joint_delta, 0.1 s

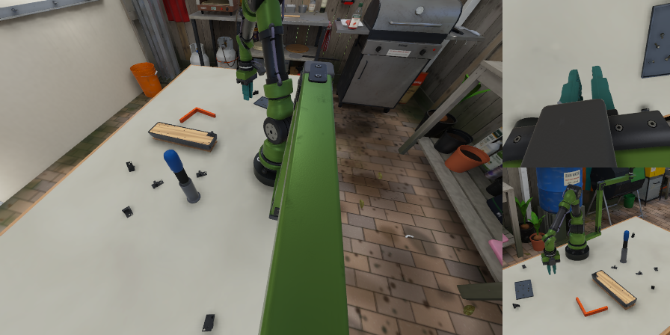R joints 41 19 -22 110 -11 65 -63, 187 -323 117, -4 3 -100, -35 -94 -1, 17. Camera -3 427 540, 14 -60 -78, -97 -23 0

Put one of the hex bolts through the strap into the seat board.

R553556483417501543459500
